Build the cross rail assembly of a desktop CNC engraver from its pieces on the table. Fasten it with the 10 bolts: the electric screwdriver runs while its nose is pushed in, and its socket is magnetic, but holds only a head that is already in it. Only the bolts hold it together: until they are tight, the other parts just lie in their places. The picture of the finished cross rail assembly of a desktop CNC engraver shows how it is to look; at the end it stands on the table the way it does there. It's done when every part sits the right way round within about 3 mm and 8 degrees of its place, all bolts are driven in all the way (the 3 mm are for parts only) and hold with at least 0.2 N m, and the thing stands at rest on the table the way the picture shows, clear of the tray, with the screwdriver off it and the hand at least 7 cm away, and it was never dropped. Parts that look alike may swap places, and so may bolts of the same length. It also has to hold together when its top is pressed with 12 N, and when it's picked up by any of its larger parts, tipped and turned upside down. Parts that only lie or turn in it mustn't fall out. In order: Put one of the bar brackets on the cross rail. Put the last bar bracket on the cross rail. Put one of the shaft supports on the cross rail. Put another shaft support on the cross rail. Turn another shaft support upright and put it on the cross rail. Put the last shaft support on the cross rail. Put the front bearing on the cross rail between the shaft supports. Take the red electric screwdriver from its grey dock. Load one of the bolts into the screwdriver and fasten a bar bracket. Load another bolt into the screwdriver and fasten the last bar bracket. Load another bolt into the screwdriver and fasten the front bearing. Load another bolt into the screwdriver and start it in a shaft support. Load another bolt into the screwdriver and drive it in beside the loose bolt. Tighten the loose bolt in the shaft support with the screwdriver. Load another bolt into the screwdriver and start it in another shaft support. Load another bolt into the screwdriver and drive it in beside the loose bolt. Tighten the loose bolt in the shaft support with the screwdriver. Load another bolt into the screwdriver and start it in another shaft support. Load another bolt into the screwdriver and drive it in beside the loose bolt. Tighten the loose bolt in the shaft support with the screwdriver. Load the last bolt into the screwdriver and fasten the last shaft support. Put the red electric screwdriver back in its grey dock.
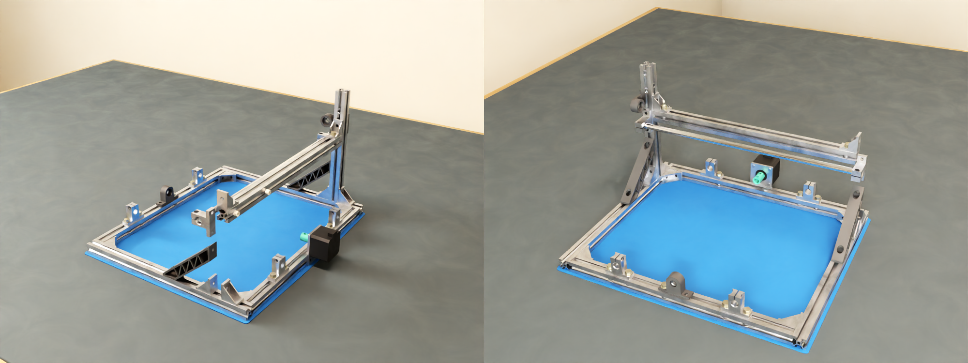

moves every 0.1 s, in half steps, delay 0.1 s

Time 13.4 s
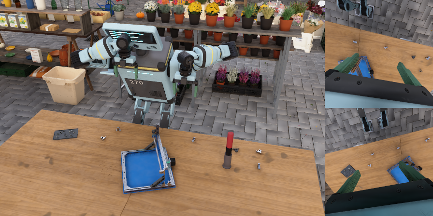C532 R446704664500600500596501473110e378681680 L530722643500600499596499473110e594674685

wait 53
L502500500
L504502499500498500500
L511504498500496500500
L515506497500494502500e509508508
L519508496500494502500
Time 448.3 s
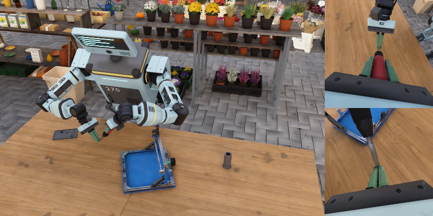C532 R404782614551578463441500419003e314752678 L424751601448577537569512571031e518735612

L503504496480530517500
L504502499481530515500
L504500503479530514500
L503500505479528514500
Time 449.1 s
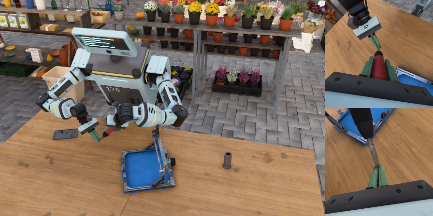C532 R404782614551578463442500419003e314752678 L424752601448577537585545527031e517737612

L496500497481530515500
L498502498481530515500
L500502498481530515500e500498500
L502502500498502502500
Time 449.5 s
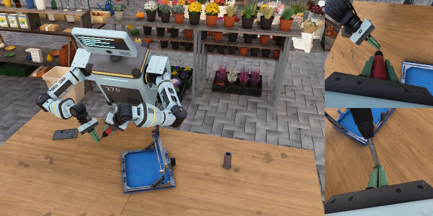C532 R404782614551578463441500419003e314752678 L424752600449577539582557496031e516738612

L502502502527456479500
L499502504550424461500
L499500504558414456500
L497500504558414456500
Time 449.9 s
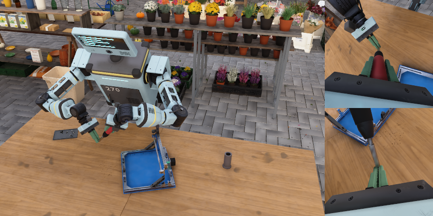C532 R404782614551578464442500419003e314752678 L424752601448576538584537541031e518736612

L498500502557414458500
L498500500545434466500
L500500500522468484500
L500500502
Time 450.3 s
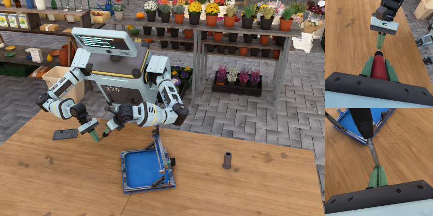C532 R404782614551578464442500419002e314752678 L424752601447576537552495585031e519734612

hold
hold
hold
hold
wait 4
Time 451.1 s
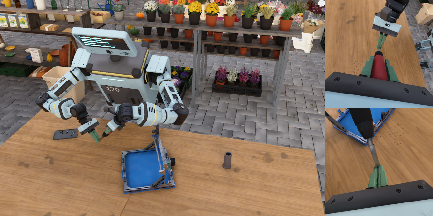C532 R404782614551578463442500419002e314752678 L424752601447576537552495585031e519734612

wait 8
R500498500500500500515
R500500500500500500510
hold
L498498500500498500500
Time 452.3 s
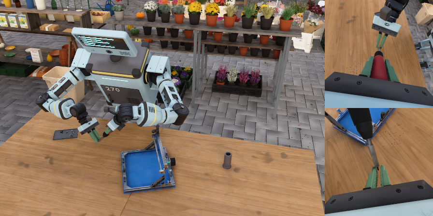C532 R404782614551578464442500419012e314752678 L424752601447577537552495585031e519734612

hold
R495494503 L508490491
R488484508 L521476478500500498500
R469478521497494506500 L533468456498494489500
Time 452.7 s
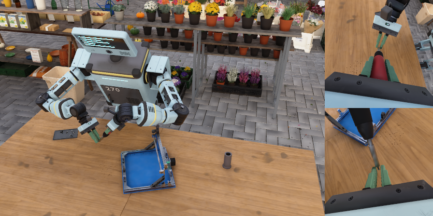C532 R404781614551578463441500419012e313751679 L425751600448577537552494586031e519733612

R450478537493482513503 L541470435494488478500e498450489
R438486545489468522500 L540474422490480469500
R436500545488456532496 L534476419487476463500
R439512541487450536500 L532482421483472460500
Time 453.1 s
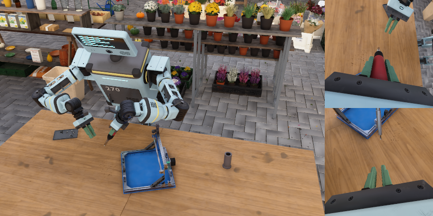C532 R393777622547582467457488411013e304743686 L433745585459587528540490591031e516722609

R444512538487446536500 L532482421479468459500
R446512536487444536500 L532488421478468459500
R448512537489442537500 L533494417477468461500
R448512537491440535500 L533506417480472468500
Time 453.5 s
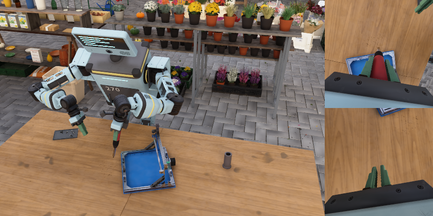C532 R379780631534591476507472404011e299737691 L441742566487599505513496599031e508712606

R448510535494438531500 L532518423482476476500
R449510533496438530500 L523528443487486485500
R448510535498438530500 L512532470493494493500
R446510536500438529500 L504526489
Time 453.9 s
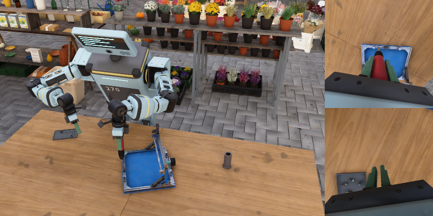C532 R369782638524596484550474417011e296732696 L446747554499600496501504600031e503711606

R446512536503436527500e489476516
R446512536503436525500 Le504494501
R442514537506436524500
R441516539508440520500
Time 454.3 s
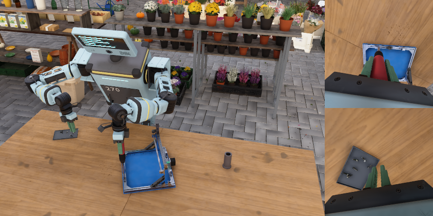C532 R356785646509600495589490455011e293728701 L447749553500600496501504600031e503711606

R443518540509446516500
R453524532506460511500
R470528519503478507500
R486522511503490505500
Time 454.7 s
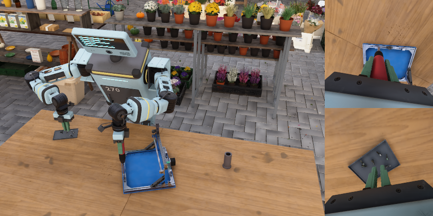C532 R346790653501600501599499483011e291727707 L447749554499600496501504600031e503711606

R495510503
R498502500500500500500
hold
hold
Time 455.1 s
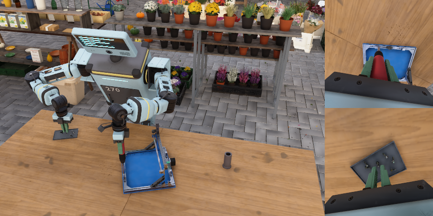C532 R345791653500600502599500485011e291728707 L447749553500600496501504600031e503711606

hold
hold
hold
hold
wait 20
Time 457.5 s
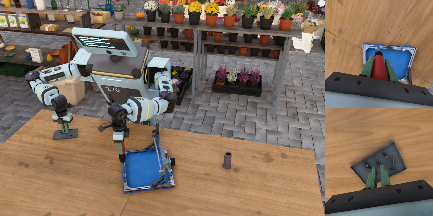C532 R345791653500600502599500485011e291728707 L447749554500600496501504600031e503711606

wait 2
L500504500
L500508498
L500510498
L500510498
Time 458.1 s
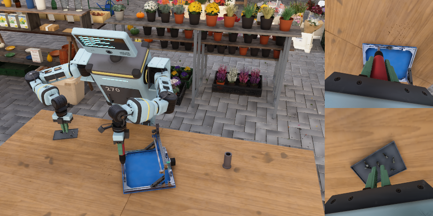C532 R345791653500600502599500485011e291728707 L447751553500600496501504600031e503712606

L500510500
L502510500
L502508500
L502510500
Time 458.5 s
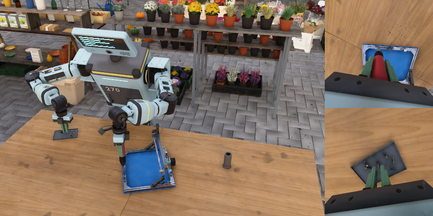C532 R345791653500600502599500485011e291728707 L447754553499600496501504600031e504713606

L500510502
L500508502
L500498500
hold
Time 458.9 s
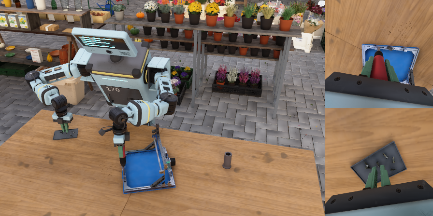C532 R345791653500600502599500485011e291728707 L447754553500600495501505600031e504714606

hold
hold
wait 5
L500500502
L499500504
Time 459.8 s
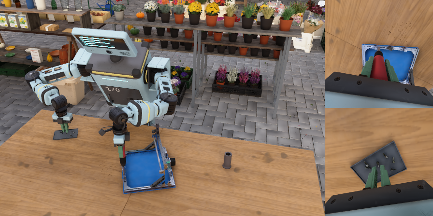C532 R345791653500600502599500485011e291728707 L447754553499600496501504600031e504714606

L497500504
L496500499
L498500498
L501500496
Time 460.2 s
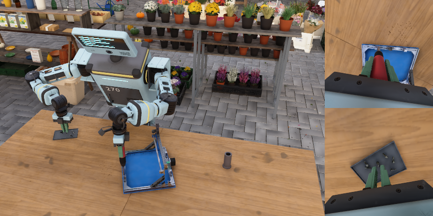C532 R345791653500600502599500485011e291728707 L447754553500600496501504600031e503714606

L505500497
L506500499
L506500501498500500500
L501500504
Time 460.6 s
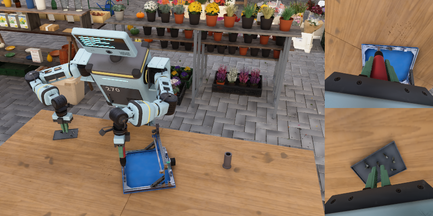C532 R345791653500600502599500485011e291728707 L447754553499600496501504600031e505714606

L499500504
L497502504
L498500500
hold
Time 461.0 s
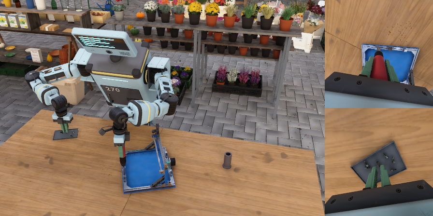C532 R345791653500600502599500485011e291728707 L447754554500600495501505600031e505714606

L500502498
hold
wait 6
L500504498
L500508498
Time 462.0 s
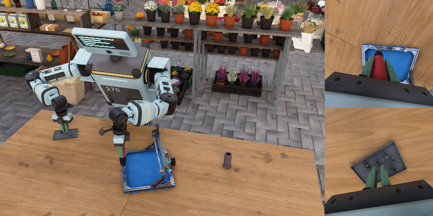C532 R345791653500600502599500485011e291728707 L447754553500600495501505600031e504714606

L502512498
L502514498
L502516498
hold
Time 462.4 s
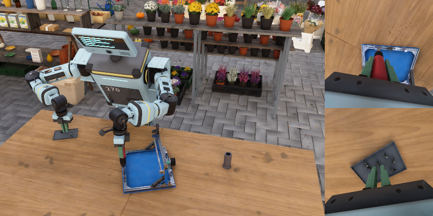C532 R345791654500600502599500485011e291728707 L447755553499600495501505600031e504715606

L500514498
hold
hold
hold
